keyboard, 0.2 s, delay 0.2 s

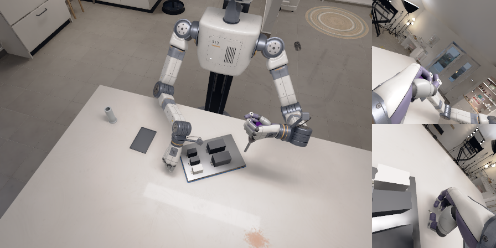R -44 1010 430, -10 100 1, -34 -2 -94, 7, tips 18 31 106, 18 63 108, 6 43 75, -10 40 66, -21 39 60. L 240 653 486, -69 2 73, 72 12 68, 0, tips 36 -65 102, 20 -37 69, 5 -35 69, -9 -30 67, -21 -28 66. Base. Camera 1784, 2 83 56, 100 -2 0

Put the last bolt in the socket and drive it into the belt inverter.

R> f7
